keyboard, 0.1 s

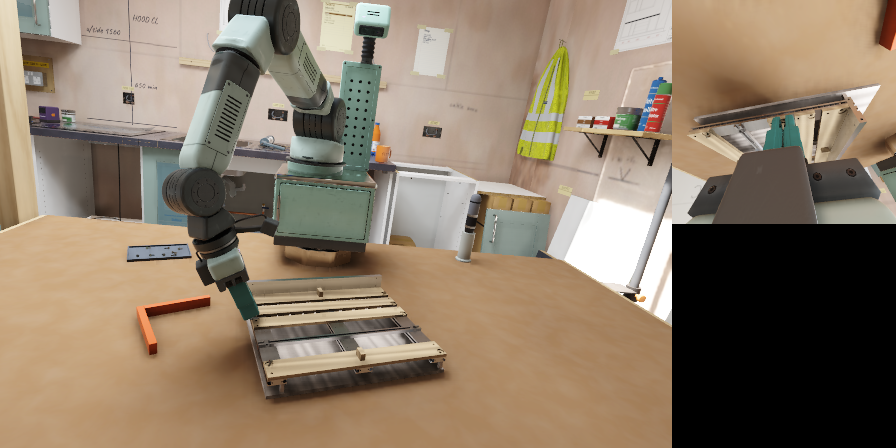R -115 342 609, 38 91 14, -33 0 94, 6. Camera 1160, 3 27 96, 99 -11 0

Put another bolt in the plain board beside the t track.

> f3 x6
